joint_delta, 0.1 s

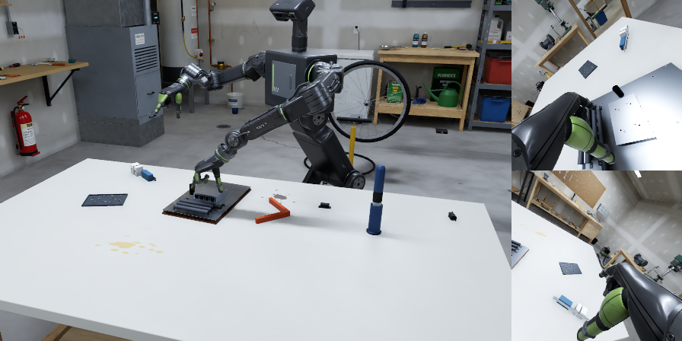R joints 43 62 -37 122 45 -60 37, 520 -240 1019, 33 9 -94, 91 24 34, 72, tips 15 -12 123, 15 106 123, 6 43 75, -10 40 66, -21 39 59. L joints 90 42 -121 88 81 -20 13, 557 165 838, 4 -3 -100, -75 66 -5, 60, tips 15 4 125, 15 -97 126, 6 -44 74, -10 -40 66, -21 -39 59. Torso joints 430. Base. Camera 1229 1495 1476, -52 -78 -36, -83 55 0

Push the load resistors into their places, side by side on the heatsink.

R508498504501508490497501t500500500i500501500m500500500r500500500l500500499 L479534538559261452767483t500487502i500512502m500500498r500500498l500500498 T493 B500500500
